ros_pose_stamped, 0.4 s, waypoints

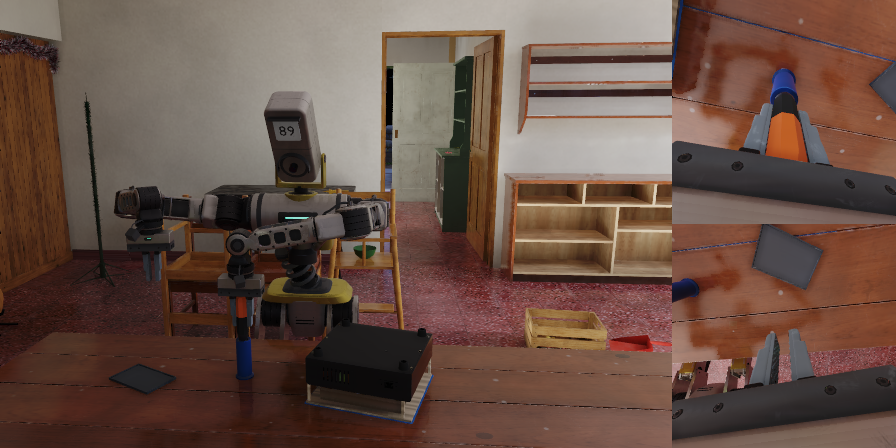R 344 -353 256, 0 0 -100, 12 -99 0, 13. L 386 -106 154, 0 0 -100, -1 -100 0, 27. Base. Camera 1741 262 702, -97 -9 -21, -9 100 -1
right_pose: {position: {x: 0.3435, y: -0.3533, z: 0.2564}, orientation: {x: -0.998, y: -0.062, z: 0.002, w: 0.001}}
right_gripper: {position: 0.0132}
left_pose: {position: {x: 0.3861, y: -0.1056, z: 0.1542}, orientation: {x: 1.000, y: -0.005, z: 0.000, w: 0.002}}
left_gripper: {position: 0.0273}
base: {forward: 0.0000, left: 0.0000, turn_left: 0.000}

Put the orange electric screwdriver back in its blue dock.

right_pose: {position: {x: 0.3434, y: -0.3533, z: 0.2565}, orientation: {x: -0.998, y: -0.062, z: 0.002, w: 0.001}}
left_pose: {position: {x: 0.3852, y: -0.1056, z: 0.1490}, orientation: {x: 1.000, y: -0.005, z: 0.000, w: 0.002}}
left_gripper: {position: 0.0473}
base: {forward: -0.0002, left: 0.0000, turn_left: 0.000}
